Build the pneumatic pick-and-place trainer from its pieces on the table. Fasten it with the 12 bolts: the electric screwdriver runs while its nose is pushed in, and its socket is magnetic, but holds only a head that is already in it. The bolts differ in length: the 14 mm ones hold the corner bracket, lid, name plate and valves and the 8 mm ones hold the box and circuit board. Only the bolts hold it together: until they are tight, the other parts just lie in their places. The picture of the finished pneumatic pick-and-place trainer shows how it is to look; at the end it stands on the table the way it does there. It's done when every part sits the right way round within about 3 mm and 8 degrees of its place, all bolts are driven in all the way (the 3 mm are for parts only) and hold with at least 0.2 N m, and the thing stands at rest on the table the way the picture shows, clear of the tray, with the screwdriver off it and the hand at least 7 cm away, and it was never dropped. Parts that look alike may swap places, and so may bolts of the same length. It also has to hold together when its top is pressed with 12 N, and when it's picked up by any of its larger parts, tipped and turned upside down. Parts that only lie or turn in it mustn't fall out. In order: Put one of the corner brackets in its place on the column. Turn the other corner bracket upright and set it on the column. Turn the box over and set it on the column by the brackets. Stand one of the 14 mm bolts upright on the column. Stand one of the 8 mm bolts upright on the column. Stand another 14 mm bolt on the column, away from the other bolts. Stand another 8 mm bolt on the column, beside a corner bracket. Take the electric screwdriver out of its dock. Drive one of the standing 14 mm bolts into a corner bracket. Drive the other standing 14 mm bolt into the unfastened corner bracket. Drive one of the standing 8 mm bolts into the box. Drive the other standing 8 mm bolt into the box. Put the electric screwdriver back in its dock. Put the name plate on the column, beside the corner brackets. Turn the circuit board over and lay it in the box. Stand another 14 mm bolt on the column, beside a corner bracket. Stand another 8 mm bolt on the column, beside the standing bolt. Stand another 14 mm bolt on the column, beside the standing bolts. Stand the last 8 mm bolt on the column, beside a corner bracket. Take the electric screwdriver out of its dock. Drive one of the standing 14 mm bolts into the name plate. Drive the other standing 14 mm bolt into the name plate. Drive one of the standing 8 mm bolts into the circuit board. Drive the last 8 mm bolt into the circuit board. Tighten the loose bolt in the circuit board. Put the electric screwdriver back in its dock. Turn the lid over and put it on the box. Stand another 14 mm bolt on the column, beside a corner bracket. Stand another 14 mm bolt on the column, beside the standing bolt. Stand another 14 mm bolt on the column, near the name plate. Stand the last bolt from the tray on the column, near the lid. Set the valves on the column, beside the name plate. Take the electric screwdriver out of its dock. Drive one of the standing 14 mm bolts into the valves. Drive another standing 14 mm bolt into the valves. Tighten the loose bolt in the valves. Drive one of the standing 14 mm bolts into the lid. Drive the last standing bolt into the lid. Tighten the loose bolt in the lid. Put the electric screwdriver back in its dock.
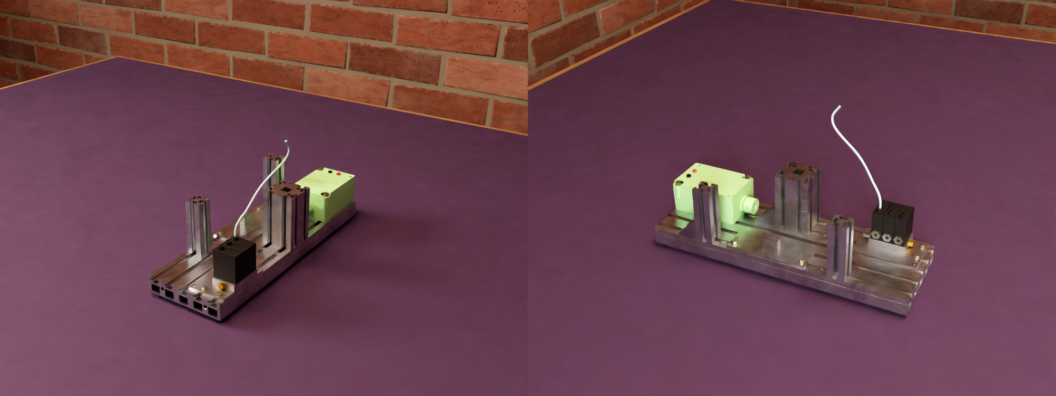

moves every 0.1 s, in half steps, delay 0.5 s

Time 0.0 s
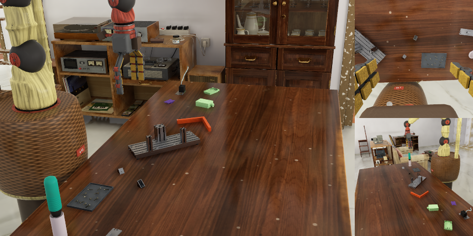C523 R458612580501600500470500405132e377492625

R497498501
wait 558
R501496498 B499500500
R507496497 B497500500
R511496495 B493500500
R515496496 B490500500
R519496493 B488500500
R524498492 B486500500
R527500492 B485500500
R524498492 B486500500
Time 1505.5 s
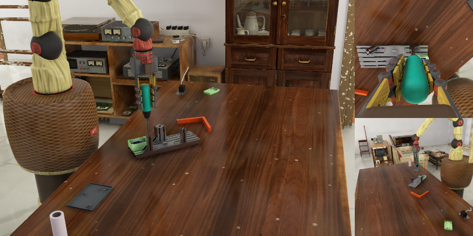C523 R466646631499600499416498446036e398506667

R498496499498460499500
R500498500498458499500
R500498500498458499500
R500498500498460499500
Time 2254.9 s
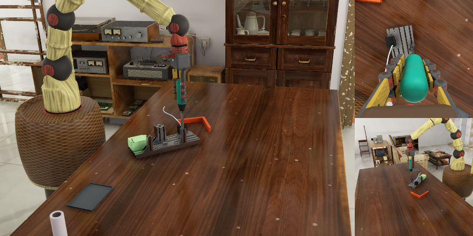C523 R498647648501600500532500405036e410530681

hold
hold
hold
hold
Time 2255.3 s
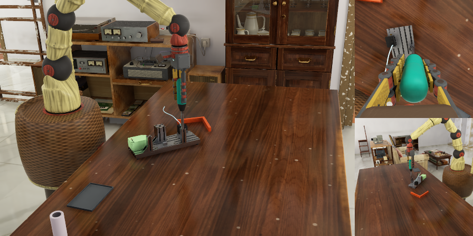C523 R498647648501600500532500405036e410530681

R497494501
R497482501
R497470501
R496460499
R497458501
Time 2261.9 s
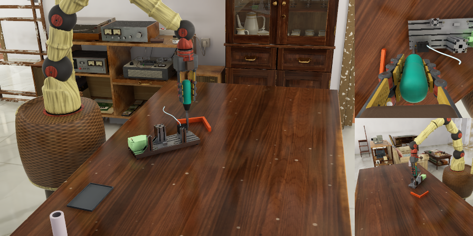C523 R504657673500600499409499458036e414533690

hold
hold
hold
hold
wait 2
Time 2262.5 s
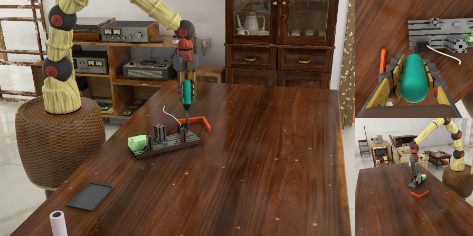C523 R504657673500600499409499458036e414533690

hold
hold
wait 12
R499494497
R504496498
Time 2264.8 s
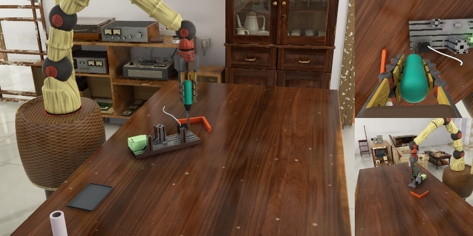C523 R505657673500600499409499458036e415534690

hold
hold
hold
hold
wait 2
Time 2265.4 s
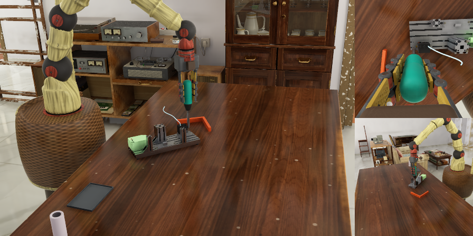C523 R505657673500600499409499458036e415534690

hold
hold
hold
hold
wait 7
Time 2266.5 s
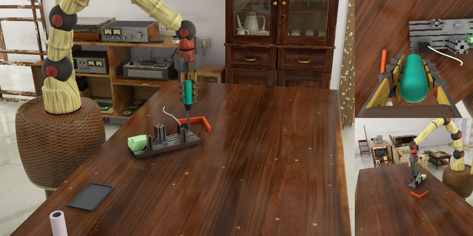C523 R505657673500600499409499458036e415534690

hold
hold
hold
hold
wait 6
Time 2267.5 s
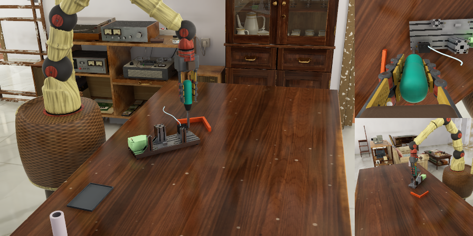C523 R505657673500600499409499458036e415534690

hold
hold
hold
hold
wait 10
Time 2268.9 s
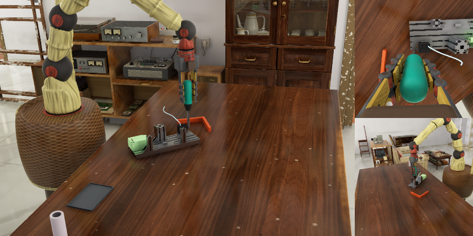C523 R505657673500600499409499458036e415534690

hold
hold
hold
hold
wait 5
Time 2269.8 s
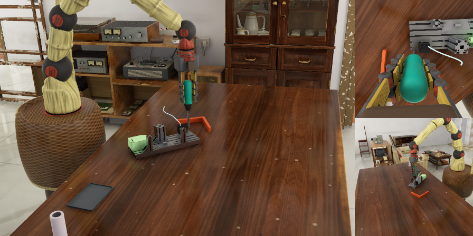C523 R505657673500600499409499458036e415534690

hold
hold
hold
hold
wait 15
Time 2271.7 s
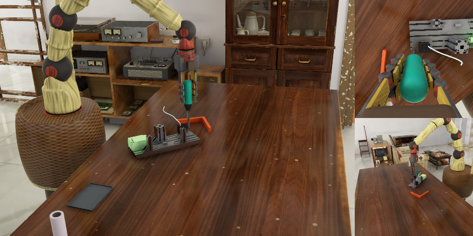C523 R505657673500600499409499458036e415534690

hold
hold
hold
hold
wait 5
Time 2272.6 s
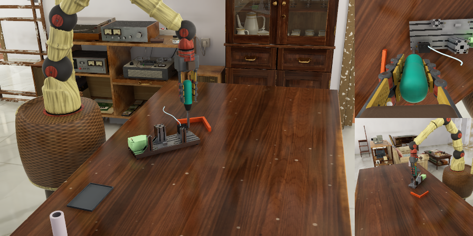C523 R505657673500600499409499458036e415534690

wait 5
R498496499
R499498497
R499500494
R499500494
R498500496
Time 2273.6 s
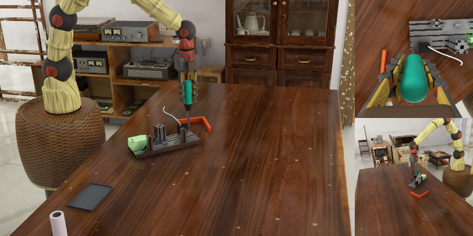C523 R505657673500600499409499458036e415534690

R498500499
R498500499
R499500497
R498502496
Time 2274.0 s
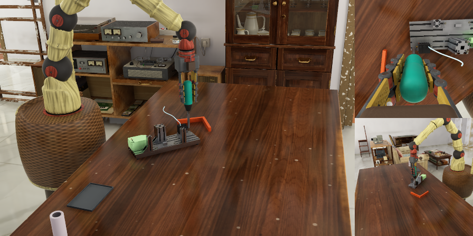C523 R505658672500600499409499458036e416534690

R497502498
R496500499
R496498499
hold
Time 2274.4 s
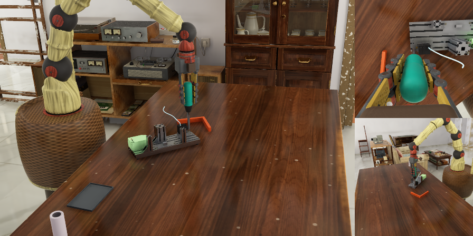C523 R506659672500600499409499458036e417535689

R498498499
R498498499
R498494499
hold
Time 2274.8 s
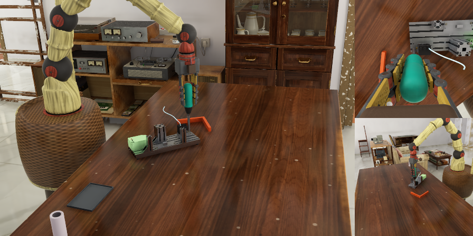C523 R505660672500600499409500458036e417535689

hold
hold
hold
hold
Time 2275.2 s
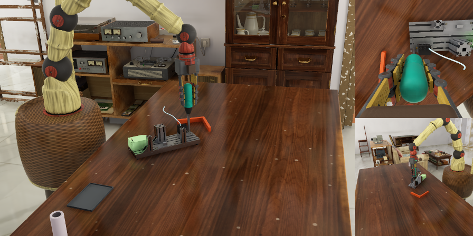C523 R505660672500600499409499458036e417535689

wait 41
R496496499
hold
R497498501
hold
R499496502
hold
R496496499
hold
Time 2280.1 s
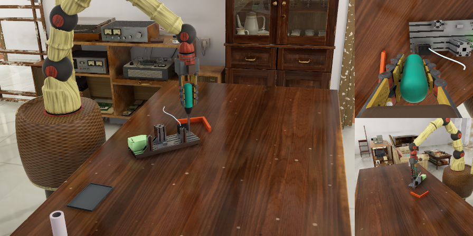C523 R505660672500600499409500458036e417535689

R494494498
hold
R497496498
R498496496
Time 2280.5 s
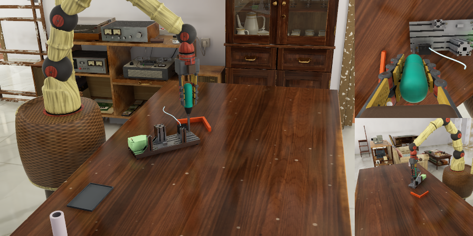C523 R505661673499600499409499458036e417535689

R498496496
R499496497
R498496499
hold
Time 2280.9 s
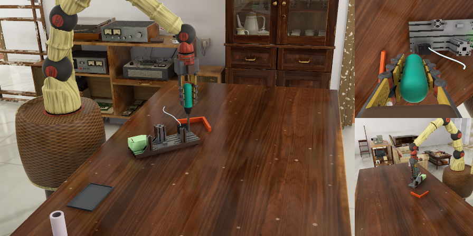C523 R505661673500600499409500458036e416535689

hold
hold
hold
hold
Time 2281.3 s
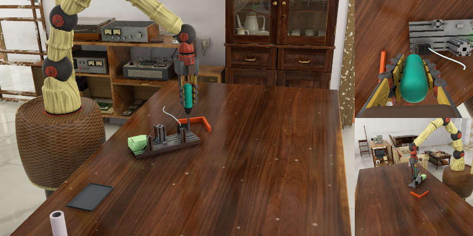C523 R505661672500600500409500458036e417535689

hold
hold
hold
hold
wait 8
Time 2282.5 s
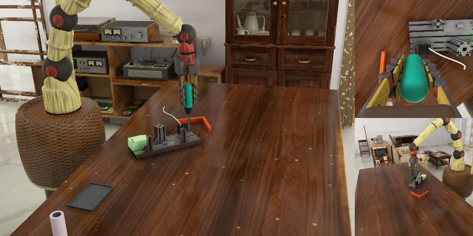C523 R505661672500600500409500458036e417535689

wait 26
R497498501
R497502501
R498506499
R497508498
hold
R497506498
R497506498
R498508499
R496508499
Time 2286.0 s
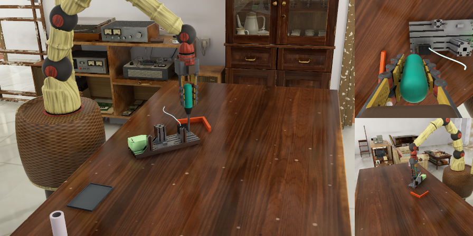C523 R505661672500600499409499458036e417535689

R496508499
hold
R497508498
hold
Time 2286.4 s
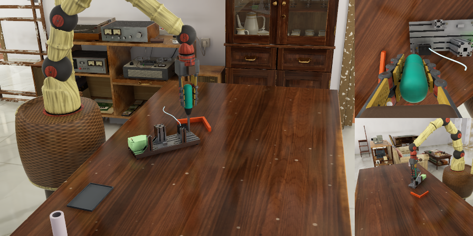C523 R505662672500600500409499458036e418536689

hold
R496508499
hold
hold
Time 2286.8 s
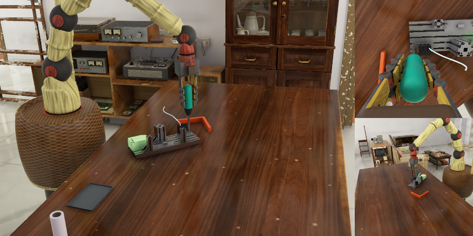C523 R505662672500600500409500458036e418536689

Re506514499
hold
hold
hold
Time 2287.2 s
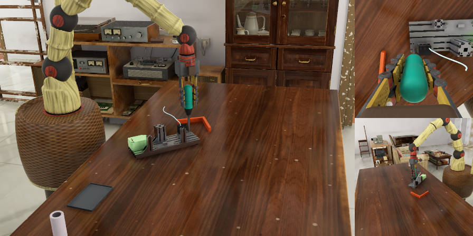C523 R505662672500600500409499458036e418536689

hold
hold
R496492499
R494470498
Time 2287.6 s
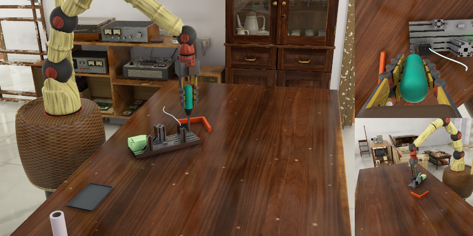C523 R505662672500600500409499458036e417537689

R494448498
R493430496
R490414493498500503500
R485404490498500506500
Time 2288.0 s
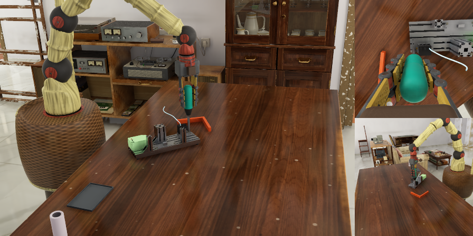C523 R505662672500600500409499458036e417536689

R478400486497500508500
R471402476497500508500
R457408467496502509500
R444416461498502511500
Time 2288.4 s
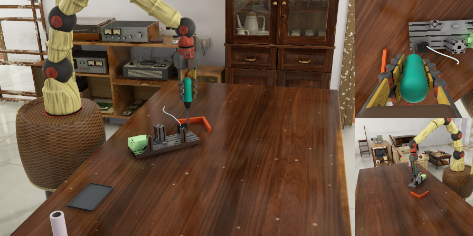C523 R504650672499600499409499458036e412533690

R436442455498500511500
R437468451497500508500
R439506450497500508500
R445536456497500508500
